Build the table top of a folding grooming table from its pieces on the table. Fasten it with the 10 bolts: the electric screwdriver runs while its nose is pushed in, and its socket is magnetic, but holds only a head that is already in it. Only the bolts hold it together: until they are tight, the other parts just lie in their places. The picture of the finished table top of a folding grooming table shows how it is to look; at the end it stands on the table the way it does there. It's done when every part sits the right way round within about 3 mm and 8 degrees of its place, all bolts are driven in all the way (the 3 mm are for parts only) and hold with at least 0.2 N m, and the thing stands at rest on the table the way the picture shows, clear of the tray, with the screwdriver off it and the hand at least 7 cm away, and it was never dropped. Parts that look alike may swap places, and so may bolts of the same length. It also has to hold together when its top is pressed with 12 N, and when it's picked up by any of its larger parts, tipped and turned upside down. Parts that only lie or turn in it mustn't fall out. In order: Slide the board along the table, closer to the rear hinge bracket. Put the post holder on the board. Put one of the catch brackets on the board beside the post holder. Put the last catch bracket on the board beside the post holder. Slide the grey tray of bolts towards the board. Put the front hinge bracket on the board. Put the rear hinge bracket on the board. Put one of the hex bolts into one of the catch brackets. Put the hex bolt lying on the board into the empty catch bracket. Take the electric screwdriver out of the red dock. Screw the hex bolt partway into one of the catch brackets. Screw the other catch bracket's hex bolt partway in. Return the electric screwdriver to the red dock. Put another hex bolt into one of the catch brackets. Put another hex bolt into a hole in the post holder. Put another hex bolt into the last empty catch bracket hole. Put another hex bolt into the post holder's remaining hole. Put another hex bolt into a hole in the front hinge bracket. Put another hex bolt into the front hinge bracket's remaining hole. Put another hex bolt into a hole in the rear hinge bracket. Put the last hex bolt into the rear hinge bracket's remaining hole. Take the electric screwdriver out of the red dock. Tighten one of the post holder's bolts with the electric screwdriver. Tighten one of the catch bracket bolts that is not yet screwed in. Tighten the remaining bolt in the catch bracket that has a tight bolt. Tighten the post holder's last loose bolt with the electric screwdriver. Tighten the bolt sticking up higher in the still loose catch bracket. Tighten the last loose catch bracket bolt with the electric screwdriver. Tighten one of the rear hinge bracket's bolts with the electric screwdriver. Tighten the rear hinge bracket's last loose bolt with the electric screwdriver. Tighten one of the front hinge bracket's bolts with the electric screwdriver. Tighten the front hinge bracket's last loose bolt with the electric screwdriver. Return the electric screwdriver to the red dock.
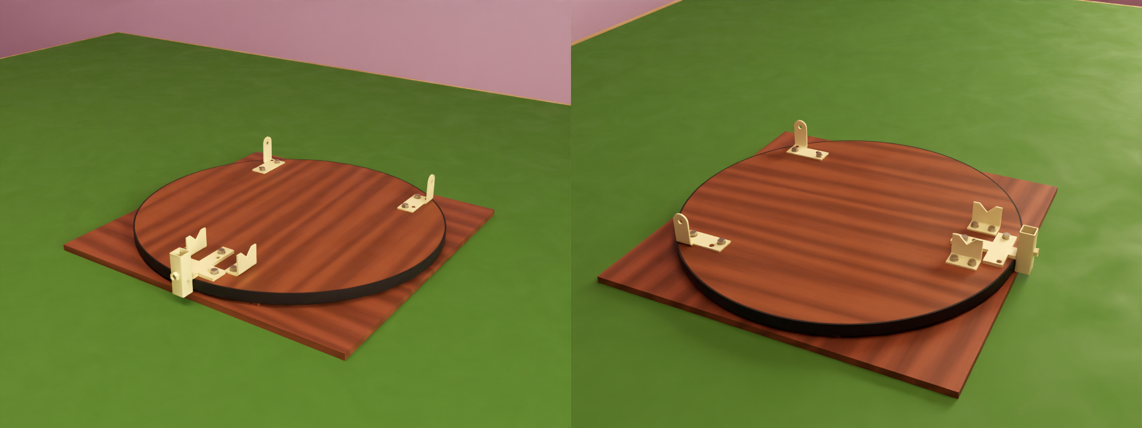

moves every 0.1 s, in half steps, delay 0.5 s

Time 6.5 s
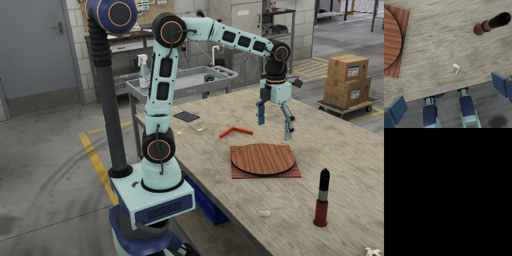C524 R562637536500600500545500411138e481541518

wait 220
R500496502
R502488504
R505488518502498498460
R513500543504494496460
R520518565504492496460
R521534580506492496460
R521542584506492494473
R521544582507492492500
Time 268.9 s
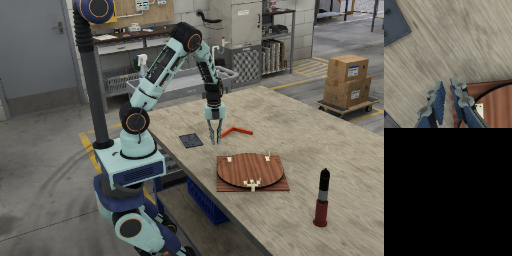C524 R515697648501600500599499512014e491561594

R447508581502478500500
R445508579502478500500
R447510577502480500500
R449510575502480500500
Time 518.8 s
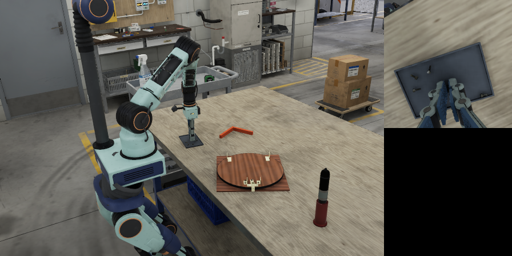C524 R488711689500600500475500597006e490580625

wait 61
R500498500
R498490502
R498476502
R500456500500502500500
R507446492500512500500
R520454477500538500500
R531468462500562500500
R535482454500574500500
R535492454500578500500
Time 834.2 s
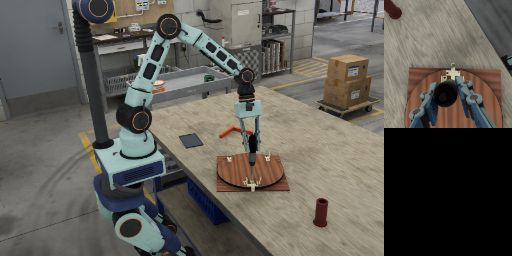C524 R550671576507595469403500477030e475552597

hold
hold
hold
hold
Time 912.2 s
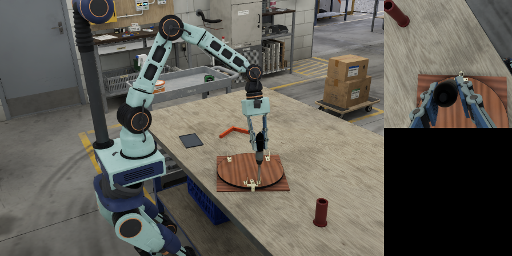C524 R556666570506595470402499478030e477552594

R500508500
R500504500
R500504500
R500504500
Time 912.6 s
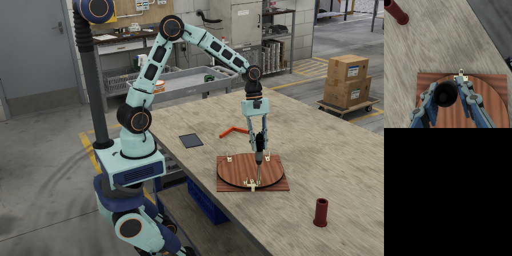C524 R556668572506595470402499478030e478553595

R500504500
R500504500
R500504500
R500506500
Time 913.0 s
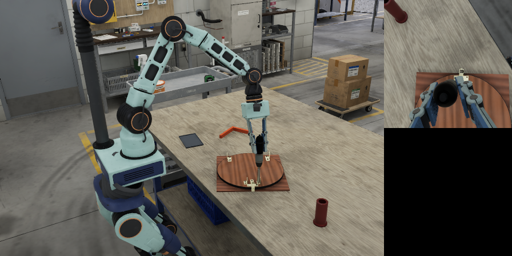C524 R556670572506595470402500478030e479553595

R500508500
R500510500
R500510500
hold
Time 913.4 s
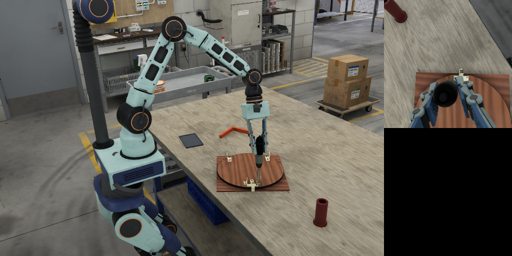C524 R556671571506595470402499478030e479554596

R500508500
hold
R500508500
hold
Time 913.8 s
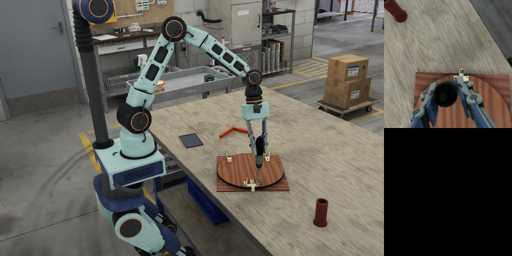C524 R556672572507595470403499477030e480554596

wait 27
R500506500
R500502500
R500500500
R500498500
R500496500
R500496500
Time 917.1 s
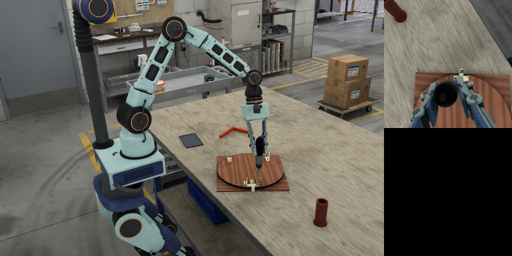C524 R556672572506595470403499478030e480554596

R500494500
R500492500
R500490500
R500492500
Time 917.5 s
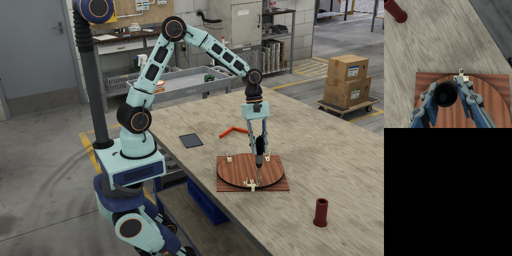C524 R556671571506595470403499478030e479554596

hold
hold
hold
hold
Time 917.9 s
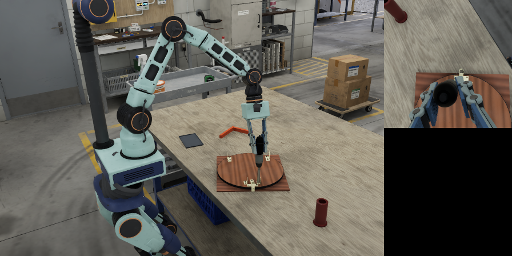C524 R556670571506595470403499478030e479554595

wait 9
R500496500
hold
hold
hold
hold
hold
hold
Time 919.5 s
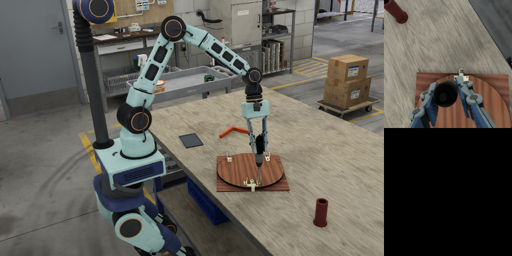C524 R556670571506595470402499478030e479553595

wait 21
R498494500
R498488504500498500500
R495478512500494500500
R488474525502484502500
R477480549504466502500
R468490566504454502500
R463492578504450502500
R461492582504450502500
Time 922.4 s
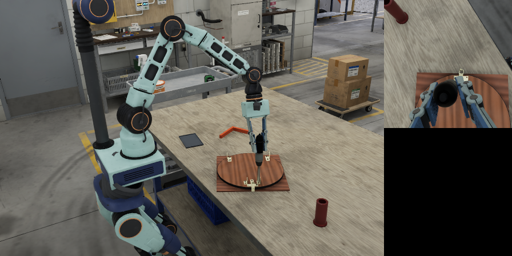C524 R556669572506595470403499477030e478553595

R461492582504450502500
R461494582504450500500
R458492583502450498500
R459492581500452498500
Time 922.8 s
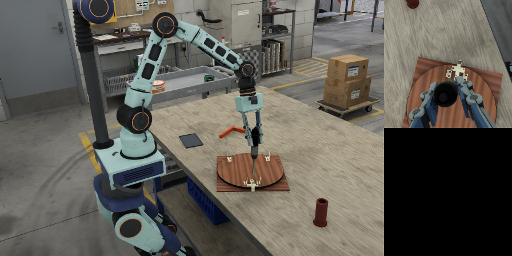C524 R552665581512596474410499456030e470549593

R459492579498452498500
R466494566498460498500
R475494548500472498500
R486496529500484498500
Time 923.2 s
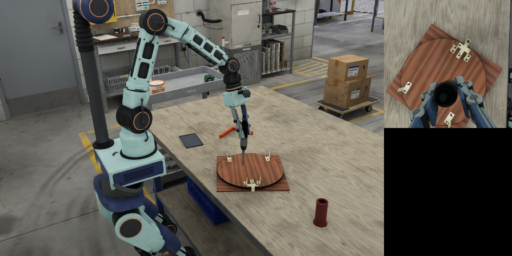C524 R543664599520596482433500426030e461544590

R493498514
hold
hold
hold
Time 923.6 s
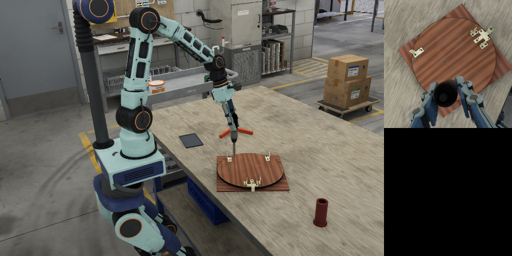C524 R535662615527596489462500407030e454542588

hold
hold
hold
hold
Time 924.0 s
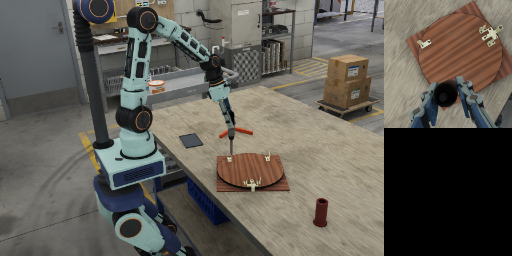C524 R533662619529595491469500405030e453542588

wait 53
R496500502
R492502505
R491510509
R491518509
R494524504
R496526500
R500520500
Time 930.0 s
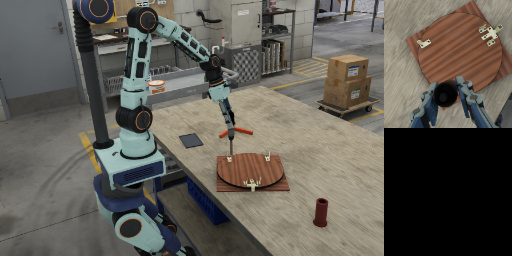C524 R532662619529595491469500405030e453542588

R502512500
R500508500
R498506500
R498506500
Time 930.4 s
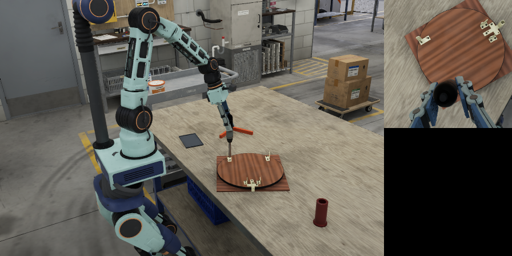C524 R531667621529595491469500405030e454543590

R500508500
R500510498
R500510498
R500512500
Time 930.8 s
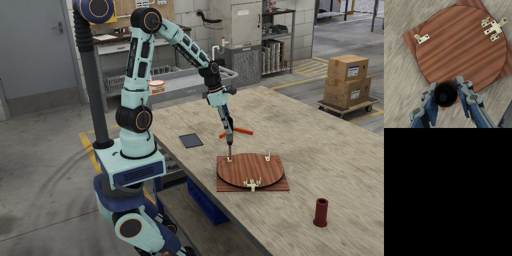C524 R531669621529595491469501405030e455543592

R500512500
R500512500
R500512500
R498514500
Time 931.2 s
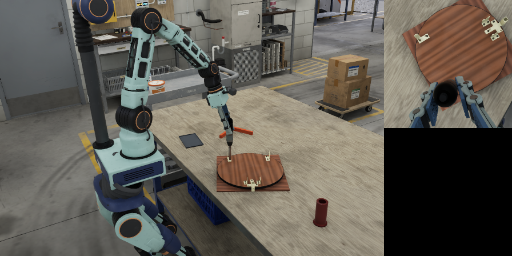C524 R531670621529595491469501405030e456544592

hold
hold
hold
hold
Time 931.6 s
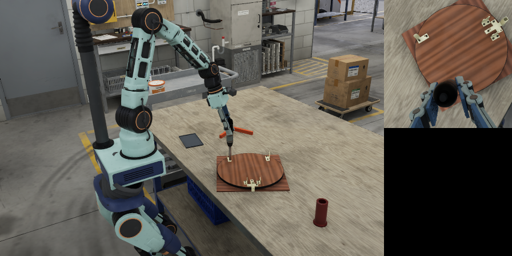C524 R531671621529595491469500405030e456544593

hold
hold
hold
hold
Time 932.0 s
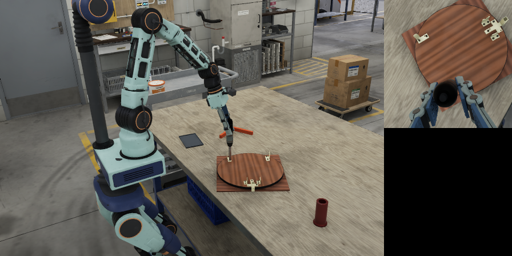C524 R531671621529595491469500405030e456544593

hold
hold
hold
hold
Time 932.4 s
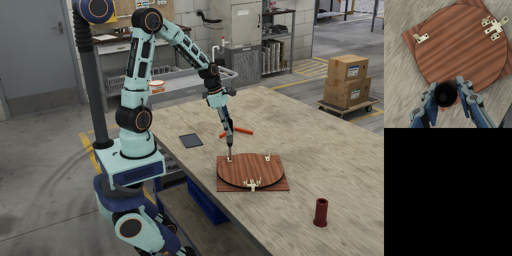C524 R531671621529595491469500405030e456544593

hold
hold
hold
hold
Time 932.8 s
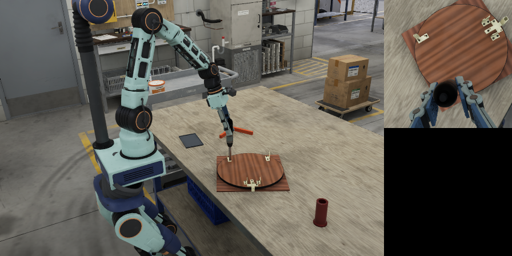C524 R531671621529595491469500405030e456544593

hold
hold
hold
hold
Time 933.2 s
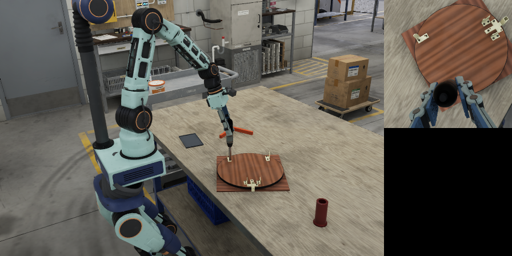C524 R531671621529595491469500405030e456544593

hold
hold
hold
hold
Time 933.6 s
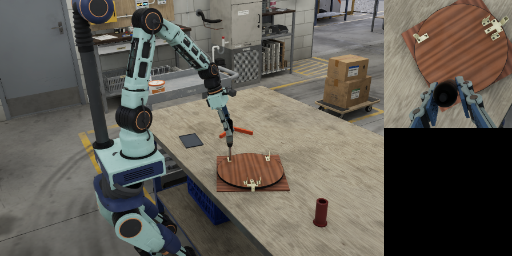C524 R531672621529595491469500405030e456544593

hold
hold
hold
R500508500
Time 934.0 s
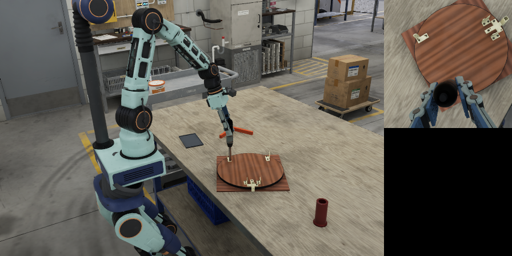C524 R531672621529595491469500405030e456544593

hold
hold
hold
hold
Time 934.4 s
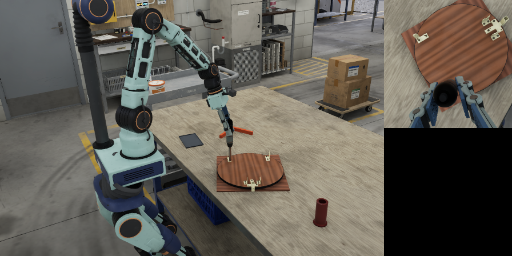C524 R531672621529595491469500405030e457544593

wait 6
R500504500
R500502500
R500498500
R500496500
R500494500
R500492500
